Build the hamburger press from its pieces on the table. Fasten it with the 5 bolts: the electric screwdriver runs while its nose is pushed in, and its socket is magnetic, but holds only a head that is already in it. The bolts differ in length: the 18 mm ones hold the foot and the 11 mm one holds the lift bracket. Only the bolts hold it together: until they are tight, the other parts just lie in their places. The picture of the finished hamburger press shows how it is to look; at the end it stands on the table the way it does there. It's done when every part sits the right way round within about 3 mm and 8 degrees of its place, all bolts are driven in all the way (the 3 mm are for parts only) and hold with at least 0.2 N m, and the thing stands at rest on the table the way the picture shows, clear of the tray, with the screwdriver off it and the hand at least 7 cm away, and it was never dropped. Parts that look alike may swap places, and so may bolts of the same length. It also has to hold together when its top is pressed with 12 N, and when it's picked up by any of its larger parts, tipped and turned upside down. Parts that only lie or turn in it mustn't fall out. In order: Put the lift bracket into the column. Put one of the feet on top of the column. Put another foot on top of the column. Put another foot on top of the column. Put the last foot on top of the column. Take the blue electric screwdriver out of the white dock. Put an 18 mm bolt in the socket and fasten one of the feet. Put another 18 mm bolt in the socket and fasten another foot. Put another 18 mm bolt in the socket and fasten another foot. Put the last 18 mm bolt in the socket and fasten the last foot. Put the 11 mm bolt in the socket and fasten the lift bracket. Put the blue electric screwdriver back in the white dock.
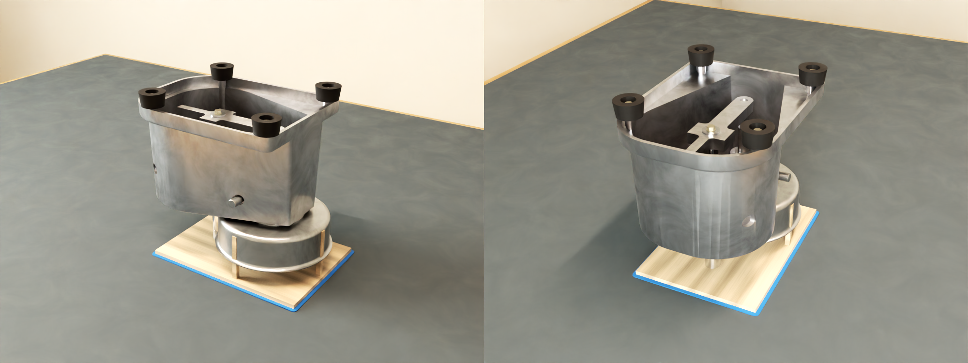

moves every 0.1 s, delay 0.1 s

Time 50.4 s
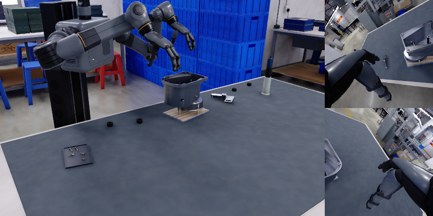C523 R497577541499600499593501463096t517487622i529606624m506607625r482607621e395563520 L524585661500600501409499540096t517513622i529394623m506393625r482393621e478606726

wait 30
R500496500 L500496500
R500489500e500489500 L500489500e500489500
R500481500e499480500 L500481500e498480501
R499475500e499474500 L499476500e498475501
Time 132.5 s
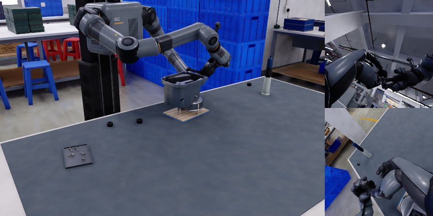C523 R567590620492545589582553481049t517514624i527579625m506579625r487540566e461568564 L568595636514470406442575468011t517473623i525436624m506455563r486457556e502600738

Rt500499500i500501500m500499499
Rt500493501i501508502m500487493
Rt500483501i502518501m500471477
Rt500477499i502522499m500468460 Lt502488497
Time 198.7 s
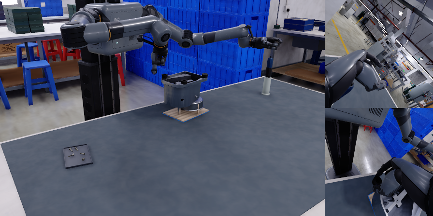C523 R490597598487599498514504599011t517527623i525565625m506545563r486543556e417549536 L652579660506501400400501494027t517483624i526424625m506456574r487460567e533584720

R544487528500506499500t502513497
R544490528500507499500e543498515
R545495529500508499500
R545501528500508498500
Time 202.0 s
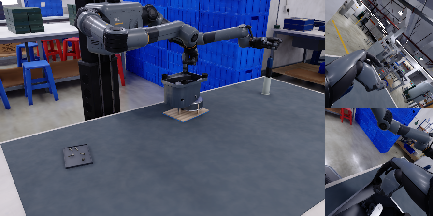C523 R527604622488599503536502593011t517527623i525565625m506545563r486543556e451555549 L652579660506501400400501494027t517483624i526424625m506456574r487460567e533584719

hold
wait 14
Rt501507499i499493498
Rt500501500i500499500
Rt500499500i500501500
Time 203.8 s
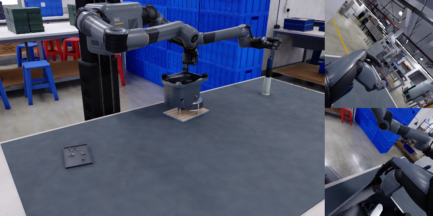C523 R527604622488599503536502593012t517527623i525565625m506545563r486543556e451556550 L652579660506501400400501494027t517483624i526424625m506456574r487460567e533584719

Rt500499500i500502500
Rt500498500i500502500
Rt500498500i500502500
Rt501492500i501507500m500499504r500499503
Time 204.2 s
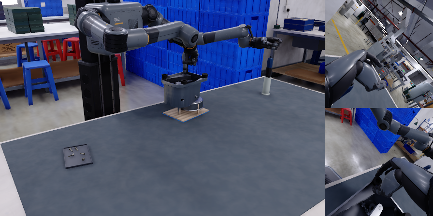C523 R527604622488599503536502593016t516524624i525568625m506545563r486543556e451556550 L652579660506501400400501494027t517483624i526424625m506456574r487460567e533584719

Ri501508500m500498507r500497506
Rt500494500m500498507r500498507
Rm500500506r500498506
Rm500501505r500500505
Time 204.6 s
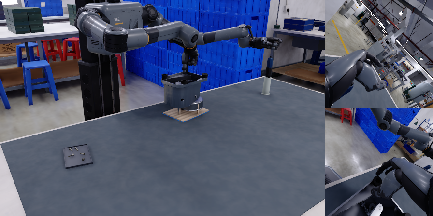C523 R527604622488599503536502593026t517517624i526576625m506543571r487540563e451556550 L652579660506501400400501494027t517483624i526424625m506456574r487460567e533584719

Rr500500503
hold
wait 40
Lt513494501i500500498m500500503r500500501
Lt540475494i500502492m500496513r500498508
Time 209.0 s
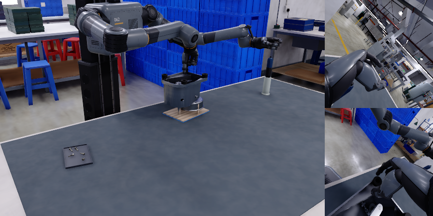C523 R527604622488599503536502593027t517517624i526576625m506544574r487540566e451556550 L652579660506501400400501494027t517483624i526424625m506456574r487460567e533584719

Lt552453479i501496487m500481526r499489523
Lt539438462i501495485m500469529r499477531
Lt513445462i501494488m500467521r498470527
Lt495465475i501496493m500478510r498475515
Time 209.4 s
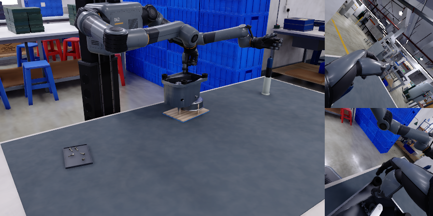C523 R527604622488599503536502593027t517517624i526576625m506544574r487540566e451556550 L652579660506501400400501494000t575430597i527422610m506433604r486445595e533584719

Lt493485490i500498497m500487504r499486507
Lt495494496r499490503
hold
hold
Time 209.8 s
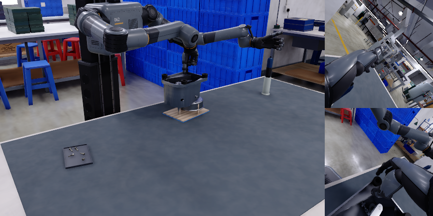C523 R527604622488599503536502593027t517517624i526576625m506544574r487540566e451556550 L652579660506501400400501494000t568406580i527419605m506415611r484423606e533584719

Lr500499500
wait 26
R500497500 L500501500
R499488500 L498510500
R498478498 L497520499
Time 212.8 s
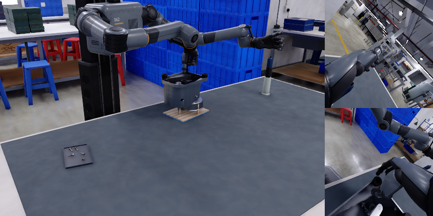C523 R527603622488599503536502593027t517517624i526576625m506544574r487540566e451555549 L652579660506501400400502494000t567405579i527419605m506415611r484421606e533584719

R492472487499502501500 L496526498
R485473473498505502500e479482484 L495526498
R479482462499506502500 L494527497
R474493456499505502500 L494526497
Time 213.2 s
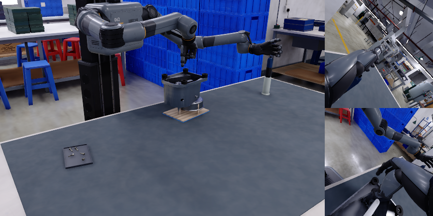C523 R522591614487599501541504591027t517517624i526576625m506544574r487540566e442549543 L650591660506501400400501494000t567405579i527419605m506415611r484421606e531589716

R472502454498505502500 L495526498
R472507454498505502500e458495486 L495527498
R472510455498504502500 L496524498e499502493
R472513456498504502500 L496519498i499507496m500509496r501508496
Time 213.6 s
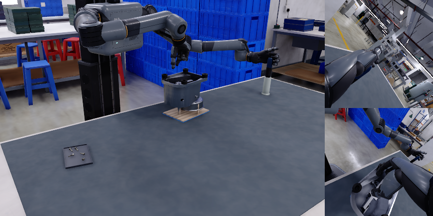C523 R510592594485599500548507588027t517517624i526576625m506544574r487540566e424547537 L648602658506501400400502494000t567405579i527419605m506415611r484421606e530590712

R472515457498504502500e463495495 L498512499i499513493m500514492r501514492
R472515458497504502500 Li499512493m500514492r501513492
R472516458496504502500 Li499511492m500512491r501512491
R472517459496504502500 Li499510491m500511490r501510490
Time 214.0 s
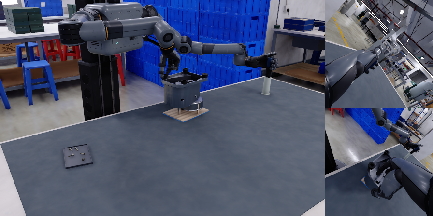C523 R498599574483598498553511584027t517517624i526576625m506544574r487540566e407545535 L647607658506501400400502494000t567405579i526432598m506429603r485435598e530592711

R472518459496504502500 Li499509491m500510490r500501499
R472519460496505502500 Li500501500m500508489r500497503
R471519461496505501500e474490505 Li500498503m500507489
R470519461495504501500 L499500502i500501499m500501499r500502498e499498500
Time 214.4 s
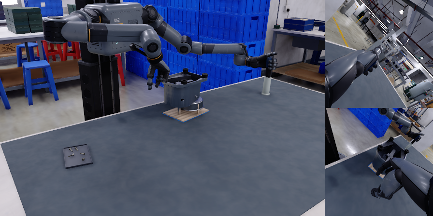C523 R485607556480598494559517579027t517517624i526576625m506544574r487540566e394542537 L647606657505501400400502495000t567405579i526439592m506441591r486438596e530592711

R471519462495505501500 Lm500501498r500503497
R470520462495505502500 Li500503497m500502497r500503497
R470520462494505502500 Li500503496r500504496
R470519462494505501500 L500500503i500504495m500503495r500504495
